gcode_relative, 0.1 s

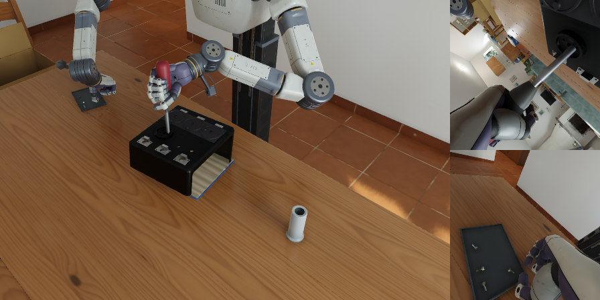R 492 -257 786, 6 -16 -99, -92 -40 1, 3, tips 18 34 107, 18 60 108, 6 44 74, -10 40 66, -21 39 60. L 588 228 1038, 87 50 -5, -48 85 21, 0, tips 36 -59 105, 20 -34 73, 5 -34 73, -9 -29 71, -21 -27 70. Base. Camera 1078 919 1611, -55 -50 -66, -67 74 0

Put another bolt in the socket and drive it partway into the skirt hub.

T2 G91 G1 X-0.5 Y0.6 Z0.2
T2 M100 (index) -1.6 0.0 0.0
